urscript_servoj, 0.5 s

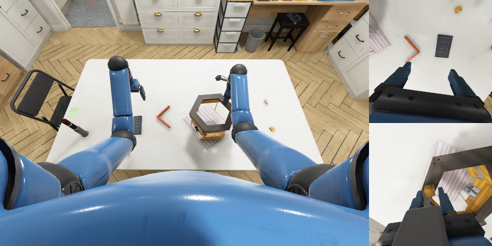R joints 4 32 65 0 -97 110, 619 -255 220, 0 0 -100, -91 40 0, 40. L joints 7 26 88 0 -115 -7, 576 275 301, -1 0 -100, 0 100 0, 94. Torso joints 831. Base. Head 0 64. Camera 92 0 975, 44 0 -90, 0 -100 0
servoj([0.0744, 0.5530, 1.1282, 0.0050, -1.6865, 1.9137]) # right
rq_move(148) # right
servoj([0.1200, 0.4618, 1.5366, -0.0001, -1.9984, -0.1199]) # left
rq_move(0) # left
set_torso([0.831])
set_base([0.000, 0.000, 0.0000])
set_head([0.0010, 1.1187])

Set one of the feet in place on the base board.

servoj([0.0718, 0.5545, 1.1138, 0.0036, -1.6732, 1.9178]) # right
rq_move(255) # right
set_head([0.0038, 1.1187])
